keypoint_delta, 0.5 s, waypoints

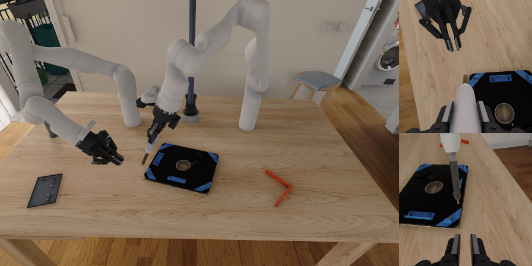R -300 641 592, 75 66 -7, -15 6 -99, 13. L -139 509 586, -37 93 5, 31 8 95, 30. Camera 783, 2 64 77, 100 -4 0

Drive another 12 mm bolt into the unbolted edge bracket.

R470498490493508500478523508 L494522517570514461588521517
